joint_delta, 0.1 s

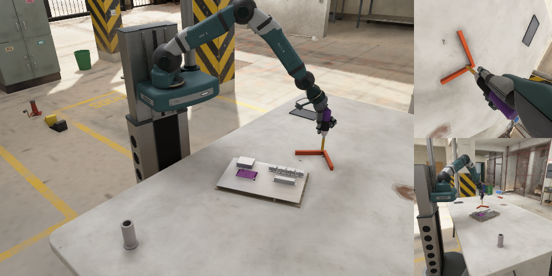R joints -49 53 91 -2 -108, 526 489 160, 85 11 -52, -46 63 -63, 0, tips 71 93 78, 22 52 86, 5 43 73. Torso joints 716. Base. Camera 1281 -623 815, -74 48 -48, 56 83 -4

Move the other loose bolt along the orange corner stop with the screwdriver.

R496515482503504500t494503501i500498495m500501494 B500500500
